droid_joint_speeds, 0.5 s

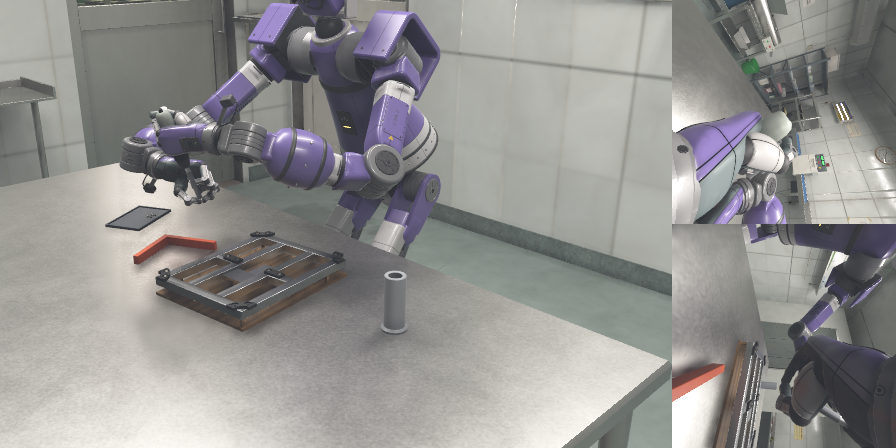R joints 74 23 -43 71 119 -78 -144, 530 28 116, 33 83 -45, -85 47 23, 0, tips 17 40 106, 19 53 108, 7 44 71, -10 41 63. L joints 72 27 -33 89 109 -44 56, 584 -19 309, -24 -94 24, -90 31 32, 0, tips 35 -65 102, 20 -39 66, 6 -38 66, -10 -35 60. Torso joints 385. Base. Camera 1412 1287 636, -67 -65 -35, -69 72 -1

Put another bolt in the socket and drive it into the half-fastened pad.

[-0.06, 0.09, 0.00, 0.25, -0.12, 0.24, 0.19, 1.00, 0.000, 0.000, 0.000, 0.000, 0.000, 0.000, 0.000, 0.000, 0.000, 0.000, 0.000, 0.000, 0.00, 0.00, 0.00, 0.00, 0.00, 0.00, 0.00, 1.00, 0.000, 0.000, 0.000, 0.000, 0.000, 0.000, -0.002, 0.000, 0.002, 0.000, 0.000, 0.000, 0.000, 0.000, 0.000, 0.000]
